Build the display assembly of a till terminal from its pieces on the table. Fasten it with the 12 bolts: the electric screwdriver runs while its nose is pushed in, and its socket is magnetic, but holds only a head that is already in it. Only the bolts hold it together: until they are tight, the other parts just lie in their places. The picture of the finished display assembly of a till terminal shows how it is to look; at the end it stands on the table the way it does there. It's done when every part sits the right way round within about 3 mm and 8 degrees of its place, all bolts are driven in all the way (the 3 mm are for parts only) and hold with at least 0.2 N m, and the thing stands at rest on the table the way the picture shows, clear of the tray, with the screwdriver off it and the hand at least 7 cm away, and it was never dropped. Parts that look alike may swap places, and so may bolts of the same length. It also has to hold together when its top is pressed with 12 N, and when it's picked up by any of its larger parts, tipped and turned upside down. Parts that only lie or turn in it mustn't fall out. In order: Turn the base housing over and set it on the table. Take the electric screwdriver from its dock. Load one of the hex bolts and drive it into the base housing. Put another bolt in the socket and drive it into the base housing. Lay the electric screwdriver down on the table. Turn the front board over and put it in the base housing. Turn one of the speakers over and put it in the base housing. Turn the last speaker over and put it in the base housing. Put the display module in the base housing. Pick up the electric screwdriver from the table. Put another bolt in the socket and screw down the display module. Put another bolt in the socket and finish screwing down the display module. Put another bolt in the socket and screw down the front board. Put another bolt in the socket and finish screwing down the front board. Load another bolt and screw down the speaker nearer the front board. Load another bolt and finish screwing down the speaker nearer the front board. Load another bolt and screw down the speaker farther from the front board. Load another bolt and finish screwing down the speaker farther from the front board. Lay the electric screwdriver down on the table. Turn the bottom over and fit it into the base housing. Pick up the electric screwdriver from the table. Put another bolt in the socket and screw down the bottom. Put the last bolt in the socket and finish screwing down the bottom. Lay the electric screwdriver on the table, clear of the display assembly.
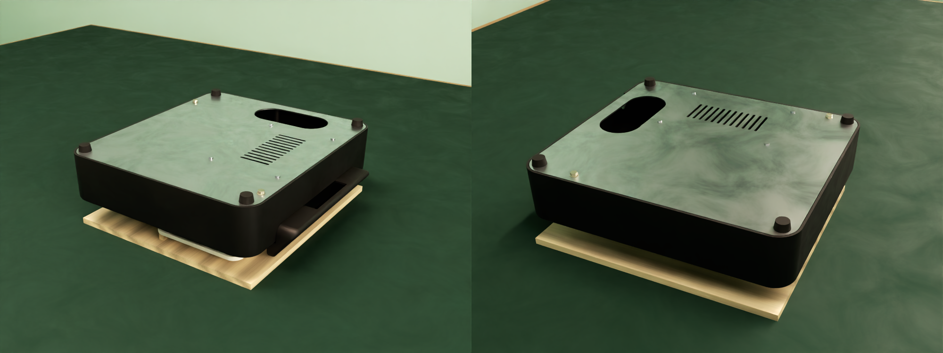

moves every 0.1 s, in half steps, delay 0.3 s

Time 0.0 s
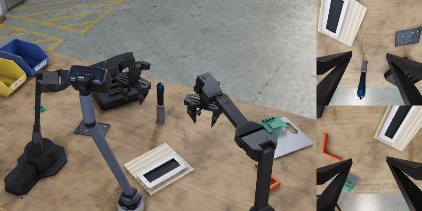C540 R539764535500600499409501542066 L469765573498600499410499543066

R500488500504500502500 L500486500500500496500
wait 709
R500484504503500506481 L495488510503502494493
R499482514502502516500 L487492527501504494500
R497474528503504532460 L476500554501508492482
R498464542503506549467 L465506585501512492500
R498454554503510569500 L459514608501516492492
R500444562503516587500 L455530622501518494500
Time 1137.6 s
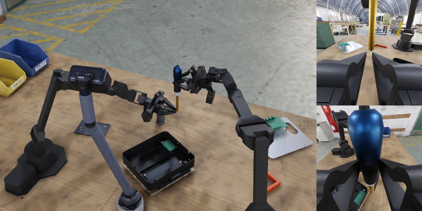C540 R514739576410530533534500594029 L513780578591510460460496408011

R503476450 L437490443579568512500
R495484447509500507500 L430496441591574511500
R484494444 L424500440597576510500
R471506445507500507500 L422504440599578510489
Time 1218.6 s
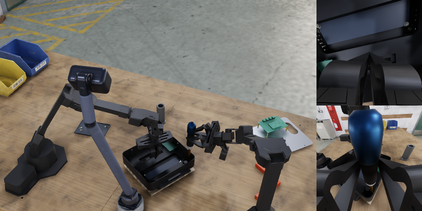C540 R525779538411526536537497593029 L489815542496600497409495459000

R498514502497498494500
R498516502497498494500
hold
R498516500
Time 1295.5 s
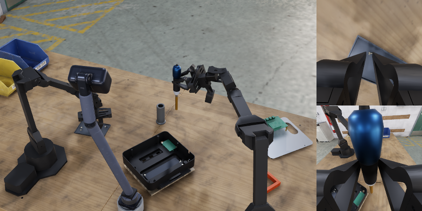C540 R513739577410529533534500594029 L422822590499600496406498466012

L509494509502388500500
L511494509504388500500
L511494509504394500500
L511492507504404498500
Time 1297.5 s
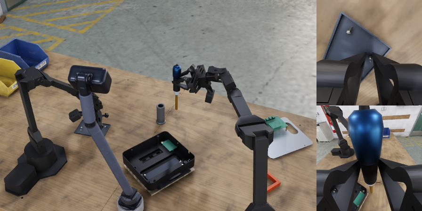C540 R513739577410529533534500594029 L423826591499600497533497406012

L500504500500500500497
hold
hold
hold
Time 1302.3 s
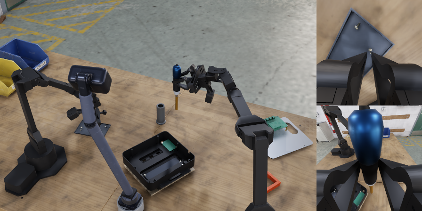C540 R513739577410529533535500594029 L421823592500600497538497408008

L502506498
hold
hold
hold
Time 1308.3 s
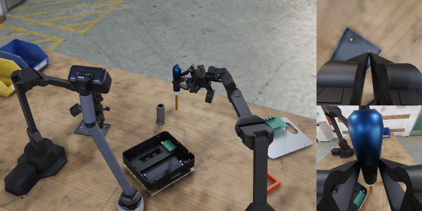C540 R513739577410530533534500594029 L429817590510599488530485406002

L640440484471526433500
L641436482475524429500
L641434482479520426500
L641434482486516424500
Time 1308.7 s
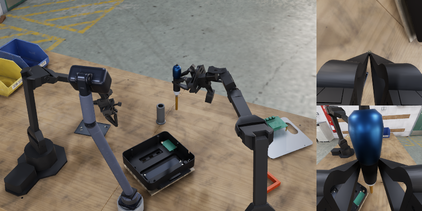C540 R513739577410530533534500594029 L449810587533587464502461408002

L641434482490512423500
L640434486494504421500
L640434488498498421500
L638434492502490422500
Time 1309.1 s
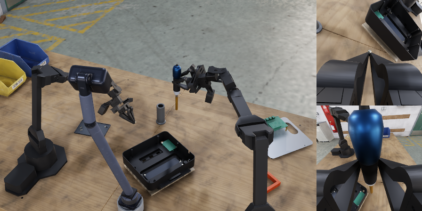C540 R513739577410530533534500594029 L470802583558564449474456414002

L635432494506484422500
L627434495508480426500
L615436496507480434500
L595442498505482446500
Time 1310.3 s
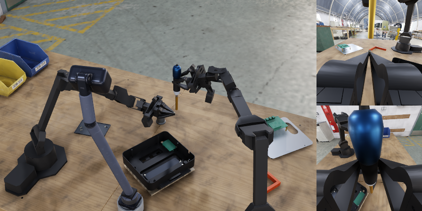C540 R513739577410530533534500594029 L513784578592500461461494408002

hold
L500448498
hold
hold
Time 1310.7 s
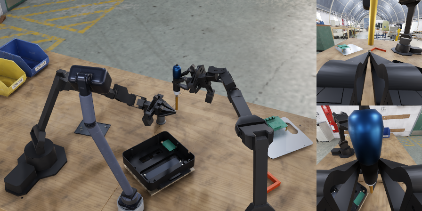C540 R513739577410530533534500594029 L514781578592501461461493408002

hold
hold
hold
hold
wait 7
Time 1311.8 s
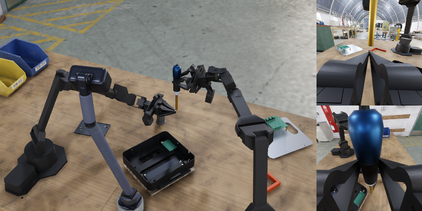C540 R513739577410530533534500594029 L514781578592501461461493408002

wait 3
L502446496
L503442494
L505438492
L505436490
L505434492
L503432494
L503432494
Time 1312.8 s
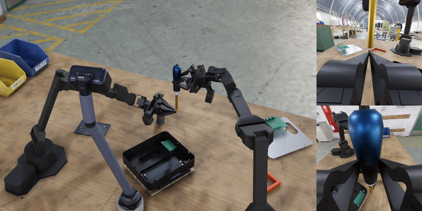C540 R513739577410530533534500594029 L514780578592501461461492408002

L505428494
L505424494
L505422494
L505420494
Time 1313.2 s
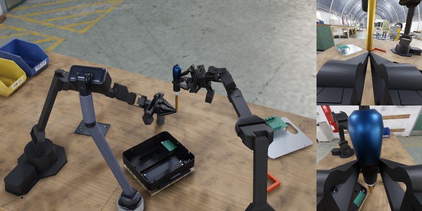C540 R513739577410530533534500594029 L514779577592502461461492408002

L505422494507500489500
L502422496509500491500
R499460488 L500422498509500495500
L498422498510502497500
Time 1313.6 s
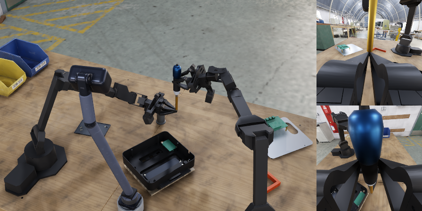C540 R513739577410529533535500594029 L515779577592503461461492408002

L498424498510502497500
hold
hold
hold
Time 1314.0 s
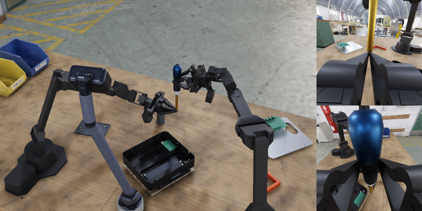C540 R513738577410529533535501594029 L515779577591509461461491408002

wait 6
L500424500
hold
hold
hold
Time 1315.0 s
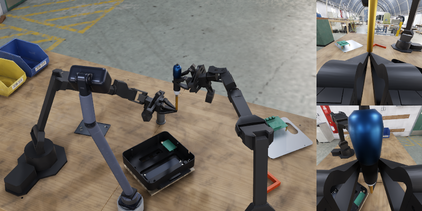C540 R513738577410529533535501594029 L515778577591512460461492408002

hold
hold
L500424500
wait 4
R499464488
R503470488 L498426498
R505476488 L496426496
R509488489 L495416493
R509500489 L493406493
R509502491 L499402494
L502402498
R504490498 L500412498
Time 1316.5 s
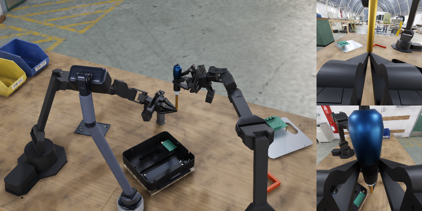C540 R513738576410528533534499594029 L515778577591512460461492408002

R498476502 L496424496
R496470502 L496428496
R494470501 L496430496
R494472499 L496438496
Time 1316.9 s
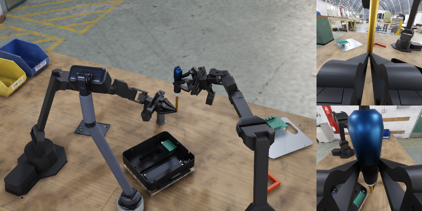C540 R514740576410527533534499594029 L515779577591514460461491408001

R496470498 L497442494
hold
R496472496506498503500
hold
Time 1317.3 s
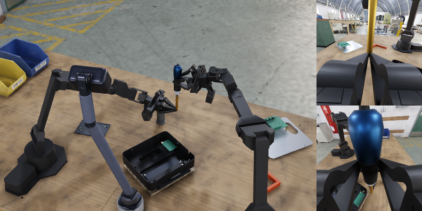C540 R513738576410528534535499594029 L515777577591511461461493408002

hold
hold
hold
hold
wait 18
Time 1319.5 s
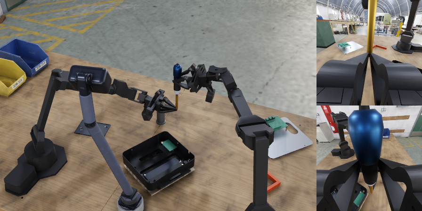C540 R513738576410529533535500594029 L515777577591511461461493408002

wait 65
L499450494503500490514
R500476496 L499452494503500490509
L498454496
hold
R497470490 L492456501
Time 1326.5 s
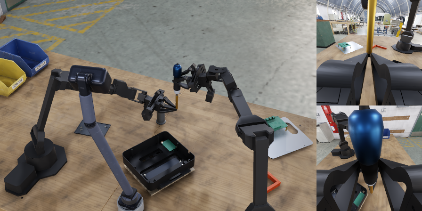C540 R513737577410528533534499594029 L515777577591510461461493408009

R494456475508498505500 L477462508505500492500
R490444459510496505500 L461470510507504495500
R486446444 L448478497516516500500
R485444434512494505500 L442482476528530505500
R483450434 L438484439541546510500
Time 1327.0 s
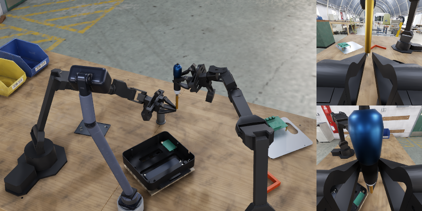C540 R513738576410529533534499594029 L514777577591511460461494408011

R483460434509494507500 L435488411553560515500
R481468432 L426494394564570519500
R477474425507494507500 L421500387572576519500
R474476421507494507500 L417506387581576516500
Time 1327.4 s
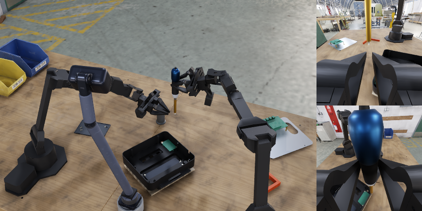C540 R511738569409529530531499595029 L505780573582523448446503416011

R472478417507492507500 L415510389583574515489
R471480413508492505500 L410516392585570511500
R471482409508492505500 L410520396586566507500
R470484404507492507500 L408522400588560503500
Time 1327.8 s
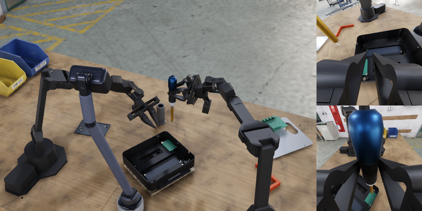C540 R507741560408528527528499596029 L492786555552556435416518449010

R468488398507490507500 L413522409587556497500
R467492394507490507500 L424516422579550492500
R465496390505490507500 L438514437567544489500
R463500388505490507500 L456514455553534491500
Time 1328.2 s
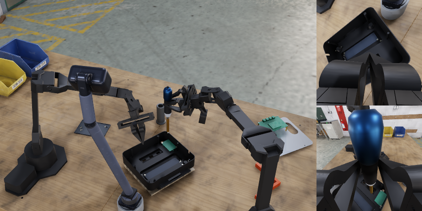C540 R502745547407529523523499597029 L477793538525585454403525494000

R463504388505488507500 L473516471539524494500
R465508394505488507500 L487524487
R470512404503490506500 L496530500511506495500
R476520423502494504500 L500524504
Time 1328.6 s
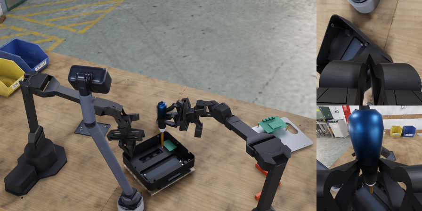C540 R496750531406529517517499599029 L466799527519597482406523526000

R482532444500498504500
R487548471
R491554489502502504500
R492548499
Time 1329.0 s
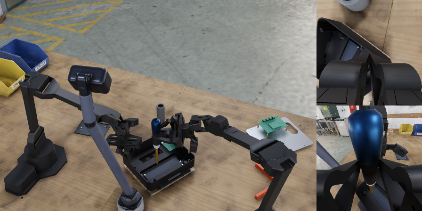C540 R490758517405529510511500599029 L465803526519597488408522531000

R494538503
R494522499
R494510497
R496500498
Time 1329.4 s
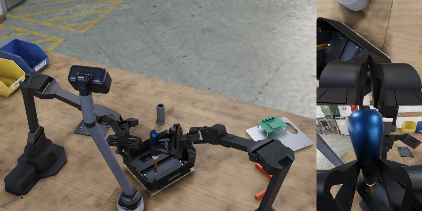C540 R489768514405529510511499599029 L465804526519597488408522531000

hold
hold
hold
hold
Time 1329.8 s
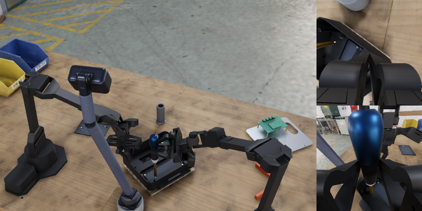C540 R489772514405529511511500599029 L465804526519597488408522531000

hold
hold
hold
hold
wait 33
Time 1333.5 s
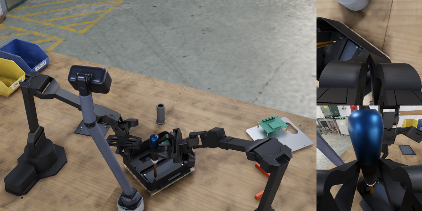C540 R489772514405529511511500599029 L465804526519597488408522531000

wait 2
R498490500 L504492500
R498496498 L502488502
R498502496 L502484502
R498502496
R496498498
R496496498
R494494497
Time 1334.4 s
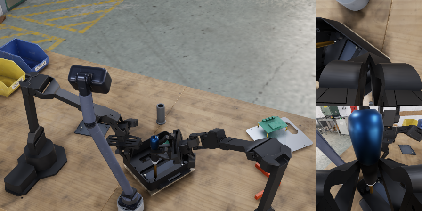C540 R489774513405529511511499599029 L464804526519598488408521532000

R494494497
R494494497
hold
hold
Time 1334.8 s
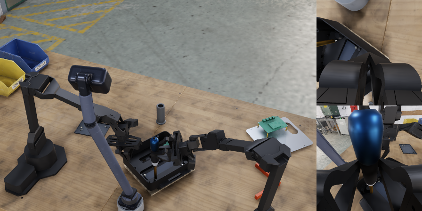C540 R489775513405529511511500599029 L464804526518598488407521532000

R496490498
R494490497
hold
R496486504
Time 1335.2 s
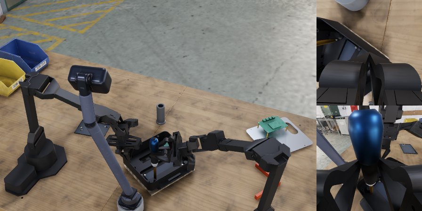C540 R489776513405529511511500599029 L464804526518598488407521532000

R499484514
R500482518
hold
R499478512
